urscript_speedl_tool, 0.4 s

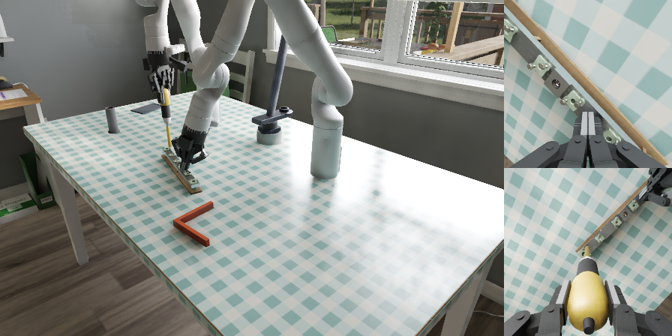R -298 343 1255, 1 100 -1, -29 -1 -96, 36. L -216 524 1094, -33 94 11, 88 35 -31, 0. Camera 1339, 0 44 90, 100 1 0

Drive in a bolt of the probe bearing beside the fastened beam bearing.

speedl(in_tool([0.030, 0.066, 0.011, 0.00, 0.00, 0.00]), a=5) # right
rq_move(176) # right
speedl(in_tool([0.000, 0.000, 0.000, 0.00, 0.00, 0.00]), a=5) # left
rq_move(255) # left
